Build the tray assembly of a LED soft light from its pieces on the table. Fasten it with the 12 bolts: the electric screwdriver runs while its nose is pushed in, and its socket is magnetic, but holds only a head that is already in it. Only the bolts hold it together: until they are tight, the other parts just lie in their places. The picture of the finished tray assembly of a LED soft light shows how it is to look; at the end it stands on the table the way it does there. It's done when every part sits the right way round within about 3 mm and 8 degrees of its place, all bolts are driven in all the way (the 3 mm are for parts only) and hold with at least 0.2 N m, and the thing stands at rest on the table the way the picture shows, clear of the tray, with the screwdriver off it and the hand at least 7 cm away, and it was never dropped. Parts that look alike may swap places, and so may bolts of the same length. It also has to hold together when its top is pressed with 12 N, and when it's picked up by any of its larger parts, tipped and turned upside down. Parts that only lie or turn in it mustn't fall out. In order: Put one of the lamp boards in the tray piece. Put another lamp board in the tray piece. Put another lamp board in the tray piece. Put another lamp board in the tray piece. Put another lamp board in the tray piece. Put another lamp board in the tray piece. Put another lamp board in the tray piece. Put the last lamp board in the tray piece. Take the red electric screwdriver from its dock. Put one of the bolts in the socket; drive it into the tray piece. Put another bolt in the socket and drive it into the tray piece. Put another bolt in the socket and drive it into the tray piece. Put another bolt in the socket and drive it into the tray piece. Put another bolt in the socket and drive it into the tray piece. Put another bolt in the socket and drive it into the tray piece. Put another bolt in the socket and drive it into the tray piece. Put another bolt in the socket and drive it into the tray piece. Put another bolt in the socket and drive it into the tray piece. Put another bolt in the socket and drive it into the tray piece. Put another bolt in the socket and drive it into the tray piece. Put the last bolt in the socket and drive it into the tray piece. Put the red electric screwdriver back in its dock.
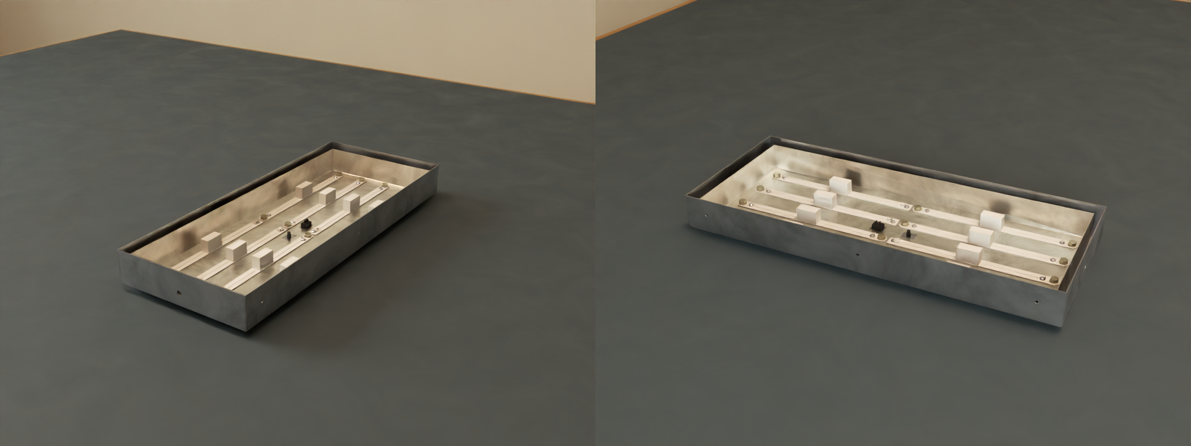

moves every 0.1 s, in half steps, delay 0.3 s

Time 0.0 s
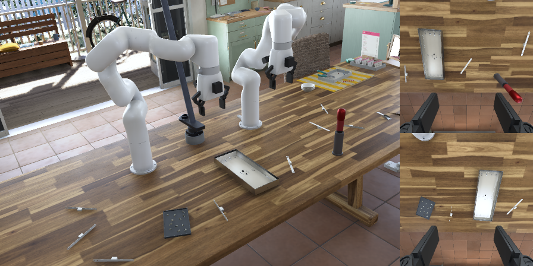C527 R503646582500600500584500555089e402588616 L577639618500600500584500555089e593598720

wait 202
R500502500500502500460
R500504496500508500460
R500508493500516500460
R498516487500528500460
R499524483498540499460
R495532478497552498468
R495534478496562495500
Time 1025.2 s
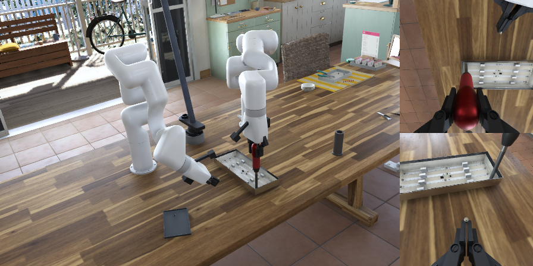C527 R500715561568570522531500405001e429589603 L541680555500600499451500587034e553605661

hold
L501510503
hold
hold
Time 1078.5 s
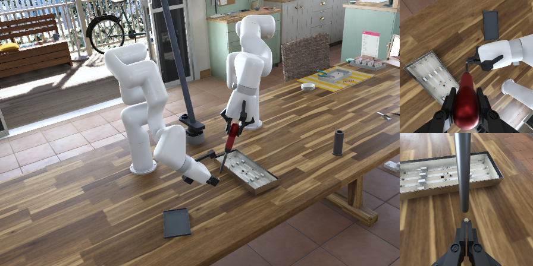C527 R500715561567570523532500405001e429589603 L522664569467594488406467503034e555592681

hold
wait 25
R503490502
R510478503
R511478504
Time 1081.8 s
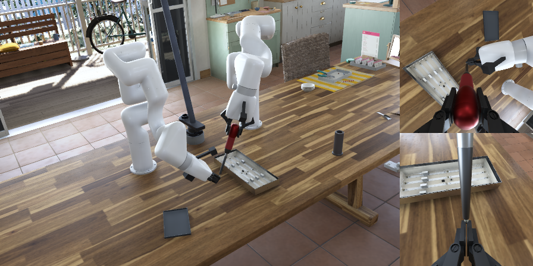C527 R501712562567570522532500405001e427589606 L521664569467594489405468503034e555592681

R502496501
R502496501
hold
hold
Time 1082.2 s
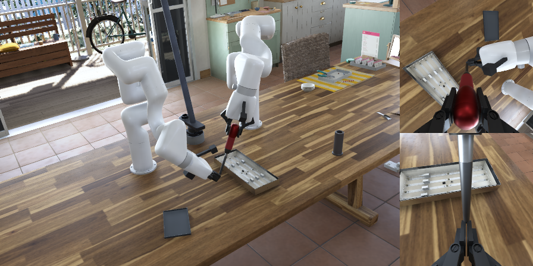C527 R501710562567570522531500405001e426588607 L521664569467594489405468503034e555592681

hold
hold
hold
hold
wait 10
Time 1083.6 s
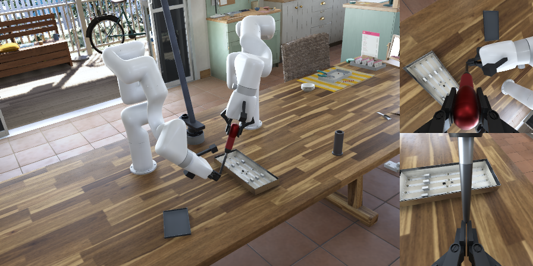C527 R502710562567571522531500405001e426588608 L522664569468594489405468503034e555592681

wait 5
L498500499499502502500
L496500500496514500500
L496498500488530497500
L496498500480556495500
L498498499473576491500
R500500500 L498500499469586489500
L498500499468588490500
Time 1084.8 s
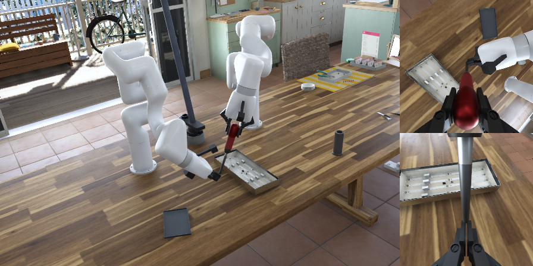C527 R502710562567571522531500405001e426588608 L521664569467594488407470521034e555592681

L498498499470588491500
R500500500 L498498499471586490500
L498498499468588490500
L498500499468588490500
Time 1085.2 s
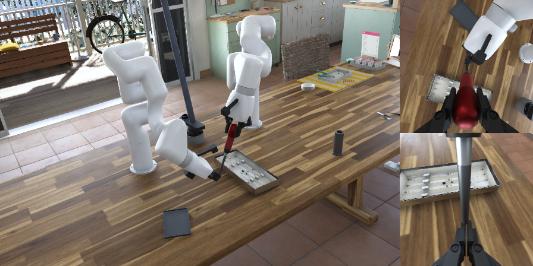C527 R502710562567571522532500405001e426588607 L521664569467594489438488578034e556593681

L500500500469586489500
L497498501473580491500
R500498500 L499500502484548495500
L500500500494516499500
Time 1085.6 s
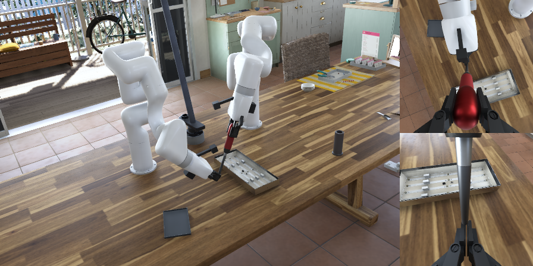C527 R502710562567570522531500405001e426588607 L520664568467594489499512599034e557593680

L500500500
hold
hold
hold
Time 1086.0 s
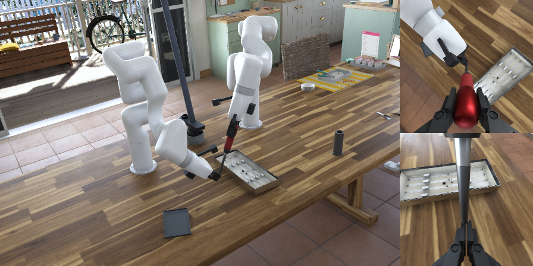C527 R502710562567571522531500405001e426588607 L520664569467594489529521593034e557593680

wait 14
L499500497503492502500
L499500497508478502500
L499500497516454505500
L501500498523430509500
L503500499529416510500
